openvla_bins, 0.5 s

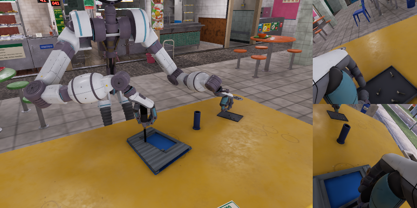R -59 90 1127, -3 91 40, 99 6 -8, 23, tips 20 31 152, 34 72 154, 8 77 154. L 485 43 1476, 12 93 34, -74 31 -59, 0, tips 24 -43 133, 27 -73 135, 9 -54 93. Base. Camera 1458, -3 -91 -42

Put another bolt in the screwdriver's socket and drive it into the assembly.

128 128 128 128 128 128 17 128 128 128 128 128 128 128 128 128 136 142 121 127 108 119 1 128 128 128 128 128 128 128 128 128 128 128 128
